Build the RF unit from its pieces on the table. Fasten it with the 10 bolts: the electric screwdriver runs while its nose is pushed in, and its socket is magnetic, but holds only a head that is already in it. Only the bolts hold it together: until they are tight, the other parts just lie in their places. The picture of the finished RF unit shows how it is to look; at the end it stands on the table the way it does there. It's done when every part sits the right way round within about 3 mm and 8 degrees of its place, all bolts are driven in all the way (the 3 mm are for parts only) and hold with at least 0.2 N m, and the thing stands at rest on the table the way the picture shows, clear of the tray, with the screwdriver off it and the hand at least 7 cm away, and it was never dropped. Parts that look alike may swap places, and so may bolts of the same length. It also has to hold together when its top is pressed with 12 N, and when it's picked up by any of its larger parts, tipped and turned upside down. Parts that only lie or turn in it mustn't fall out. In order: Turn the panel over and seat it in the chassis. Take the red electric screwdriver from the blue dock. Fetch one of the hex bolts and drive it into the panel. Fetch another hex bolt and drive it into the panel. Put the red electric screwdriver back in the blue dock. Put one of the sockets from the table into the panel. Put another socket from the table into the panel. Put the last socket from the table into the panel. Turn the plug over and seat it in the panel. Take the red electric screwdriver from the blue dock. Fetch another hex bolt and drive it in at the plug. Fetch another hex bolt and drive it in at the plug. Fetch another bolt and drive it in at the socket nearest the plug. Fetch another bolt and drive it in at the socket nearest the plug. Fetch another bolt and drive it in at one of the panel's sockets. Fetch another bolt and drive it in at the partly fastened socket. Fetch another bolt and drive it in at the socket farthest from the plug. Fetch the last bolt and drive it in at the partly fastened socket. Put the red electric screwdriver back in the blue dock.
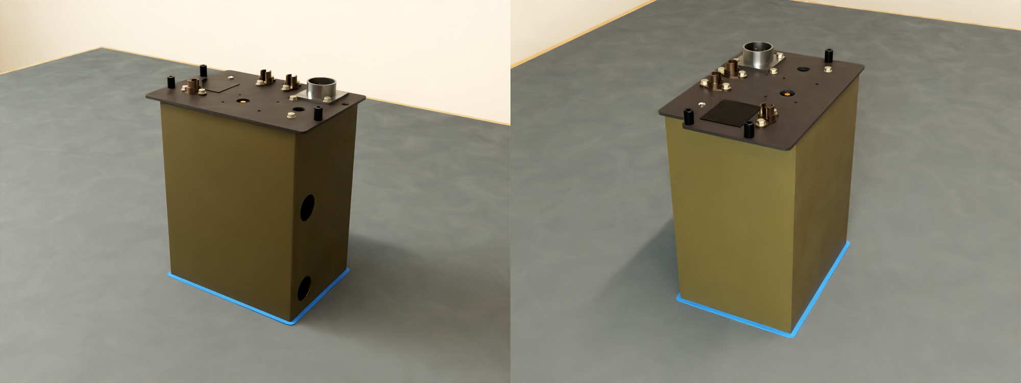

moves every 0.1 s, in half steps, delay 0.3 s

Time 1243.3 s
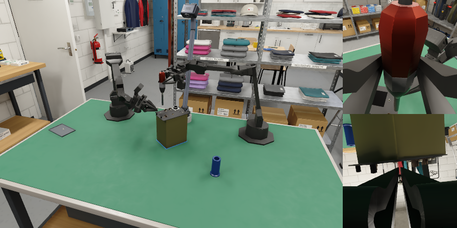C527 R482638531592532479523497597001 L486599533430532437432495573033

L502462479501496513500
L513460482
R503500503 L516462485
L518466484
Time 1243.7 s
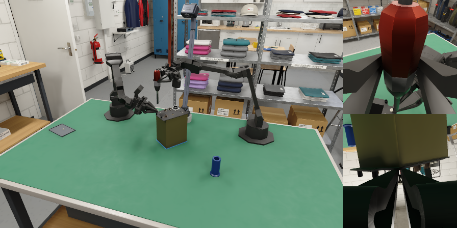C527 R482640530593530478524497597001 L480597529431532435431494572033

hold
L519446485498498513500
hold
L519438488
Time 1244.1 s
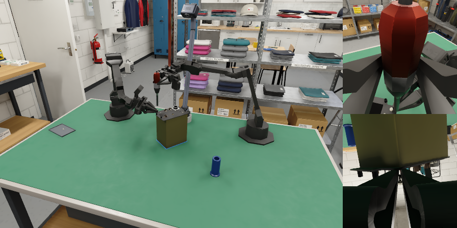C527 R482640530593530478524497597001 L480600528431532435430493571033

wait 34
L519440488
L519444485
L520446484
L521448481
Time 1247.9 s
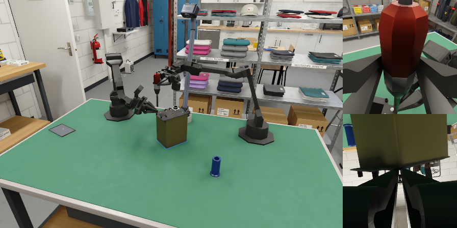C527 R482640530593530478524497597001 L480601528431532435430493571033

L522446480
L522448480
L522448482
L520448487
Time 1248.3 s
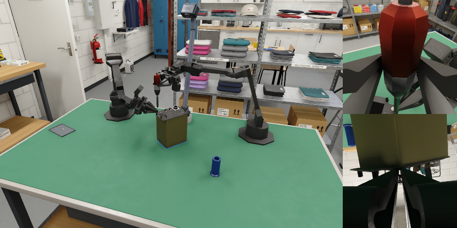C527 R482640530593530478524497597001 L481602527431532435430493571033

hold
L519444491
L517446489
L517452489
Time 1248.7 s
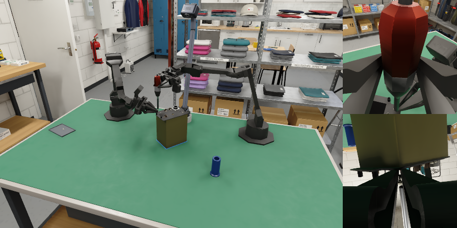C527 R482640530593530478524497597001 L481604526431532435430493571033

L516456488
L515454486
L512452483
L512450481
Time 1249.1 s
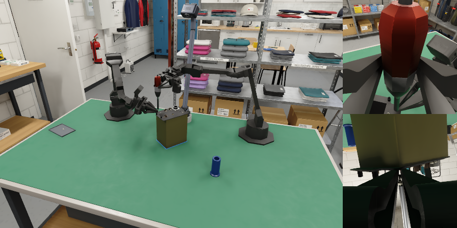C527 R482640530593530478524497597001 L482604526431532435430493571033

L512450483
L513454493
L514456498
hold
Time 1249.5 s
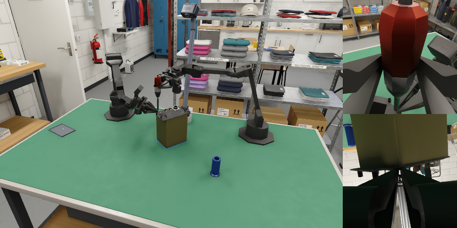C527 R482640530593530478524497597001 L482604526431531435430492571033

hold
L513456499
hold
hold
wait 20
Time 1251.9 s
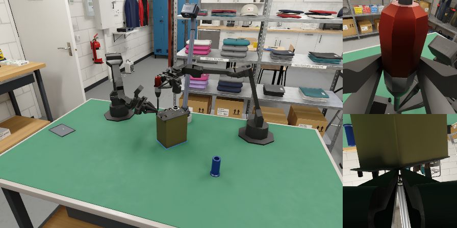C527 R482640530593530478524497597001 L482604526431531435430492571033

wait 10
L511458500
L513468502
L513478505
L513488502
L511496500
L510500496
L509504495
L507506496
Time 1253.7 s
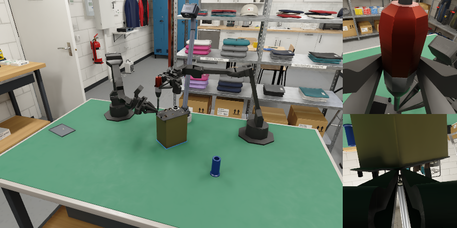C527 R482640530593530478524497597001 L482604526430529434430491571033

L507506496
L507506496
hold
L504506496
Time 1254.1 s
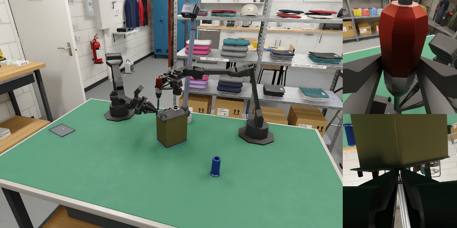C527 R482640530593530478524497597001 L483605526429528435430490571033

L503502497
L499490501
L497478503
L493470498
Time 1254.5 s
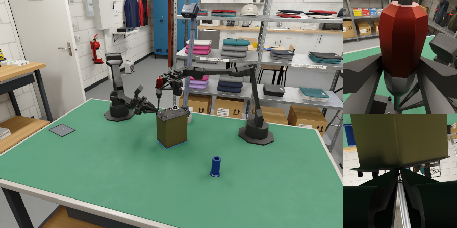C527 R482640530593530478524497597001 L483606526429527435430490571033

L492466500
R501484499497500497500 L506470497498500507500
L509466497498500510500
L510466499
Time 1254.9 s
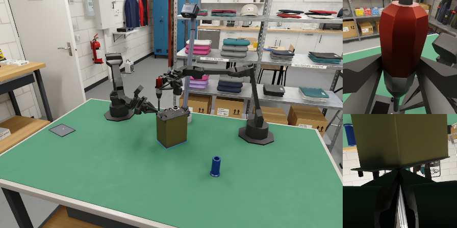C527 R482640530593530478524497597000 L483606525431529434429493570033

hold
hold
hold
hold
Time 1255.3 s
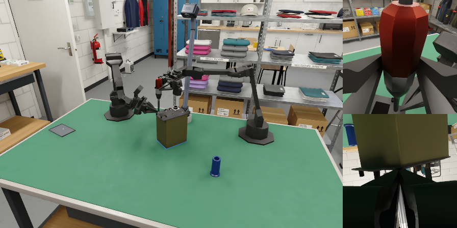C527 R482640530593530478524497597000 L483606525431529433429493570033

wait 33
R501480499 L508462500
R494460497493500495500 L506446497501500507500
R482436495490502493514 L503430494503500506500
R468428497490502493509 L502416493
R457434501 L500412492
R457448504 L502428490
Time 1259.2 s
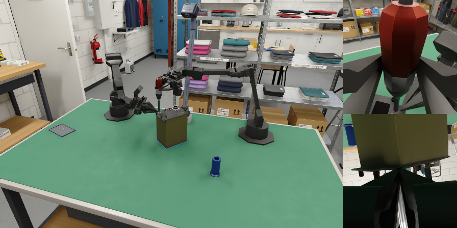C527 R482640530593530478524496597000 L483606525431529434429493570033

R463458507 L505444490500500508500
R474468508496500498500
hold
hold
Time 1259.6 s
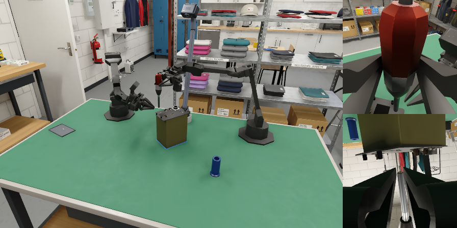C527 R477633530593528477524498597008 L483600525431531434430493571033

hold
hold
hold
hold
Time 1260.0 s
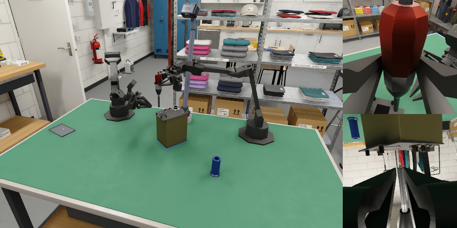C527 R474632531593528477524498597008 L483600525431532435430493571033

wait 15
R493482498496502498500 L509452489500500511500
R481488485487502504500 L521438481504502513500
R464496470481502512500 L537424469509502516500
R441510457472502523500 L558416454515494519500
R421522448468502530500 L573414446515484519500
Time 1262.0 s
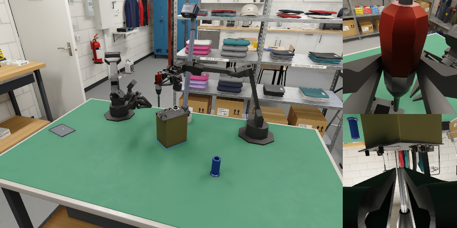C527 R474632531593528477524498597008 L482600525431532435430493571033

R403534445468502536500 L568430453502482514500
R390540446469502540500 L556450467488484508500
R382544449472500543500 L541466476483490505500
R377546453473498544500 L533472480483494505500
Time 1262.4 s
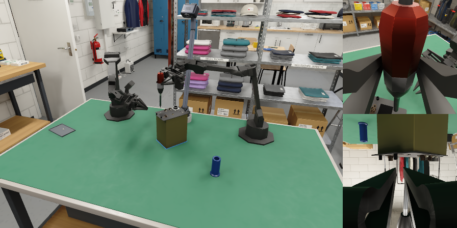C527 R467635527590535474524511597008 L487597521431534436429486569033

R374544461474498543500 L529472484490496507500
R372540468476496544500 L525468485
R371538475479496544500 L523464487497498511500
R368536481480494543506 L522462485
